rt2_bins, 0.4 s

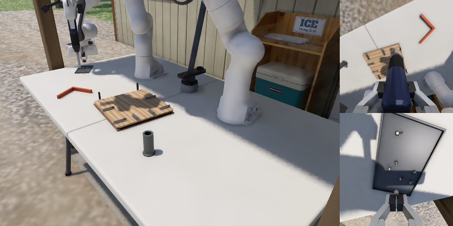R 303 -757 56, 1 2 -100, 94 -35 0, 2. L 549 -163 400, 0 -1 -100, -37 -93 1, 33. Camera 946 966 587, -56 -67 -48, -77 64 0

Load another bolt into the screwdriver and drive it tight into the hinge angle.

0 153 188 141 160 116 127 255 128 128 128 128 128 128 255
